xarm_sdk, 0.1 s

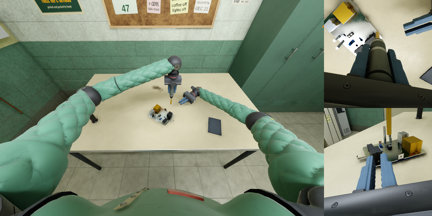R 789 -170 85, -57 81 -9, 80 58 13, 11. L 762 -82 231, 3 0 -100, 0 -100 0, 29. Base. Head -1 47. Camera 147 -5 731, 67 -1 -74, -1 -100 0
right.set_servo_cartesian([789.1, -170.0, 84.8, 125.1, -80.7, -179.6])
right.set_gripper_position(83)
left.set_servo_cartesian([762.4, -82.0, 230.8, 179.8, -1.9, 0.1])
left.set_gripper_position(226)
base.move(0.0, 0.0, 0.0)
head.move(-0.6, 47.3)

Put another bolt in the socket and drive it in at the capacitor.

right.set_servo_cartesian([775.8, -187.1, 85.5, 115.8, -65.3, -168.1])
left.set_servo_cartesian([749.1, -34.2, 230.4, 179.9, -1.7, 0.1])
left.set_gripper_position(2)
